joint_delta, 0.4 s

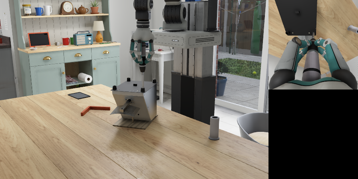R joints -33 26 108 -2 46 -37, 492 280 339, 2 -1 -100, 31 95 -1, 25, tips 0 -22 146, 19 -7 147, 12 16 146, -12 16 146, -20 -7 147. Torso joints 835. Base. Camera 1339 1481 571, -54 -81 -24, -83 56 -2

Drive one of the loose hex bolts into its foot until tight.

R505497504503500493485t497520489i474506484m487482487r515477483l530507480 B500500500
